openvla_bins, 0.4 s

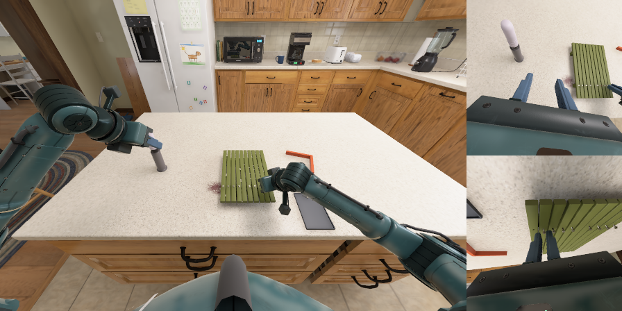R 129 111 596, -14 27 95, -96 18 -20, 10. L -246 -33 456, 11 20 97, 98 11 -13, 45. Base. Head 0 39. Camera 523, 0 -78 -63

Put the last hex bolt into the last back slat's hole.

129 111 109 128 129 129 24 128 128 128 128 128 128 104 128 128 128 128 128
